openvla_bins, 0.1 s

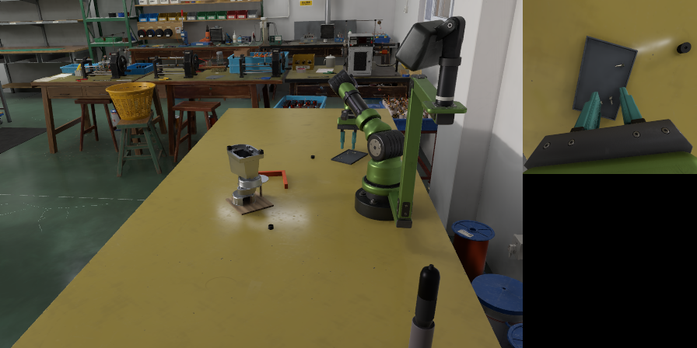R 372 -120 1793, -2 98 20, -97 -7 25, 36. Camera 648, -4 -92 -39

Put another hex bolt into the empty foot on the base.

128 128 128 128 128 128 97
